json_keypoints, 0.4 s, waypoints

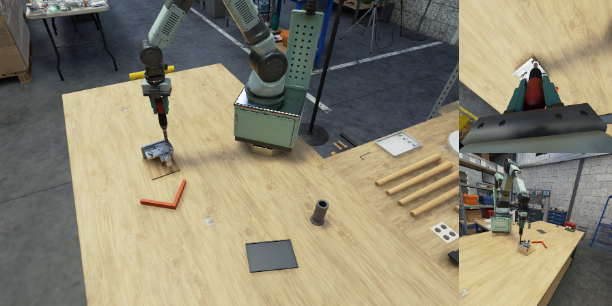R 224 -375 233, -3 -1 -100, -34 94 0, 31. Camera 1030 166 841, -71 -24 -66, -32 95 1
{"arm": {"points": [227.4, -374.4, 352.8, 233.0, -399.3, 232.9, 215.7, -351.4, 232.9]}}

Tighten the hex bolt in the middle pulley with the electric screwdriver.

{"arm": {"points": [227.1, -373.8, 348.6, 227.8, -384.7, 228.7, 221.1, -365.9, 228.6]}}
